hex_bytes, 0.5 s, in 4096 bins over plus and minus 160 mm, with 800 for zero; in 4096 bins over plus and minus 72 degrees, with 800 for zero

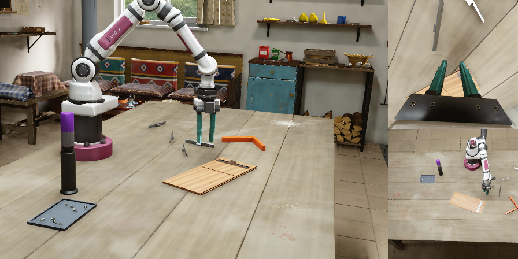R 55 415 1505, 1 100 0, 96 -1 28, 32. Camera 1242, 1 25 97, 100 -4 0

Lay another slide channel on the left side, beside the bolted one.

A7B63484B8048012959AB
